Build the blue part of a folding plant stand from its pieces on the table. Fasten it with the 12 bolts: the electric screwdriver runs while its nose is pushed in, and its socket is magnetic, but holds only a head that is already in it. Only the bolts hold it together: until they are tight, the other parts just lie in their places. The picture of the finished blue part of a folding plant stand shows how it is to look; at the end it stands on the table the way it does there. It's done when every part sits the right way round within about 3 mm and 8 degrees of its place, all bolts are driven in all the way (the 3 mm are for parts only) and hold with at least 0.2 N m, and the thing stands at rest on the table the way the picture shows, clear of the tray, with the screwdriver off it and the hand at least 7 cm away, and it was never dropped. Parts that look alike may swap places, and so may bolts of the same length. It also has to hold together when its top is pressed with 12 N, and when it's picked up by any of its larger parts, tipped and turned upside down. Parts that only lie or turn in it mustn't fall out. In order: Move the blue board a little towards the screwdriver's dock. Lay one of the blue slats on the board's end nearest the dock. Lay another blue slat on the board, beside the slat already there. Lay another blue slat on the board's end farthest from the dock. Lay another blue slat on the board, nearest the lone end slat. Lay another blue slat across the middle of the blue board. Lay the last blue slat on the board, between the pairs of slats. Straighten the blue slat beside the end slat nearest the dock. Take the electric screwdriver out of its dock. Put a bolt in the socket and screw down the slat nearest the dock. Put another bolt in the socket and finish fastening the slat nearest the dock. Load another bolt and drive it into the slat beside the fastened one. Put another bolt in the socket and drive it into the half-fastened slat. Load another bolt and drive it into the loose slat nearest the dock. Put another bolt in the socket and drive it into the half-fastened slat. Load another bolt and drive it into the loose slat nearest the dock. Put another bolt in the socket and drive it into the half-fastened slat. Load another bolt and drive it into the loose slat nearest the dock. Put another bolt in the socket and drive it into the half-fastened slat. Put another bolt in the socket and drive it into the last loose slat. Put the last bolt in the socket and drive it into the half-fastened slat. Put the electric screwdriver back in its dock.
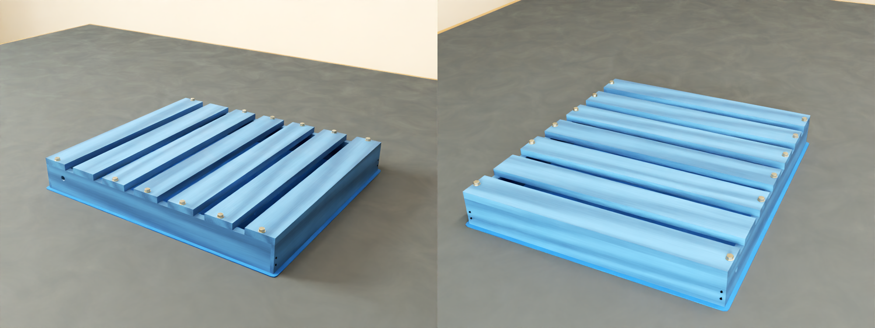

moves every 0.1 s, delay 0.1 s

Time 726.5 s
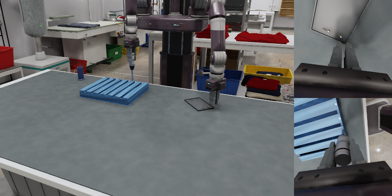C523 R476591616499600501548500588033e479465626 L582626533500600500578500563012e581508567

R499502501 L499498503500474500500
L498498504500474500500
L498498504500475500500
L498498503500475500500
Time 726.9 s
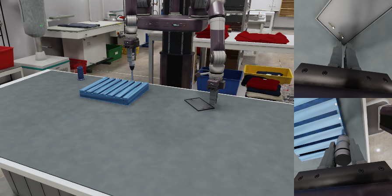C523 R476591616499600501548500588033e479465626 L582626534500600500547500588012e580507567

R499502501 L499498503500475500500
L499498503500475500500
R499502501 L499498503500475500500
L498498503500476500500
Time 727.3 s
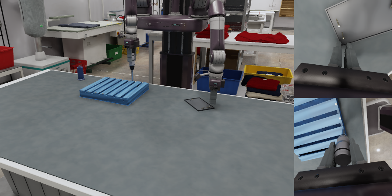C523 R476591616499600501548500588033e479465626 L581625535500600500509500600012e580506567

L498499503500478499500
R499502501 L499501503500482499500
L499502503500487500500
R499502501 L499502502500491500500
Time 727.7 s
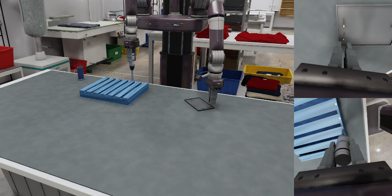C523 R476591616499600501548500588033e479465626 L581626536500600500481500598012e580507567

L500502501
L500501501499499500500
hold
L499498501500500500500
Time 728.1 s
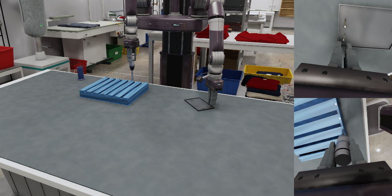C523 R476592616499600501548500588033e479465626 L581627536500600500477500597012e580507567

R499502501
L500499501
hold
hold
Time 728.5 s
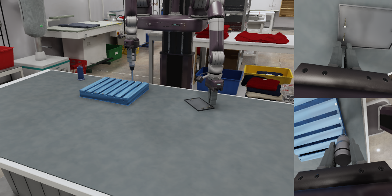C523 R476592616499600501548500588033e479465626 L581627536500600500477500597012e580507567

R499502501
hold
hold
R499502501
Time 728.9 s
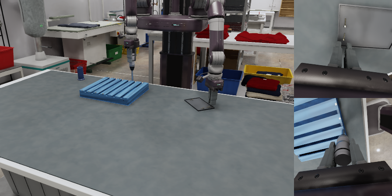C523 R476592616499600501548500588033e479466626 L581627536500600500477500597012e580507567

hold
hold
R499502501
hold
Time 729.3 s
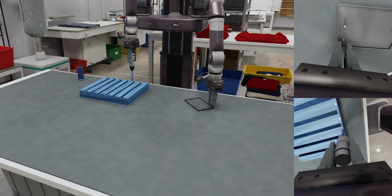C523 R476592616499600501548500588033e479466626 L581627536500600500477500597012e580507567

hold
hold
hold
hold
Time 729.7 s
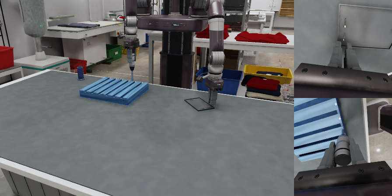C523 R476592616499600501547500588033e479466626 L581627536500600500477500597012e580507567

hold
hold
hold
hold
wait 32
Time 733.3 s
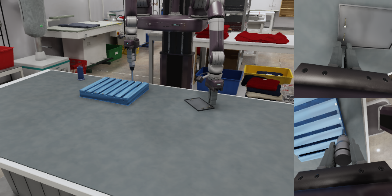C523 R476592616499600501548500588033e479466626 L581627536500600500477500597012e580507567

hold
hold
hold
hold
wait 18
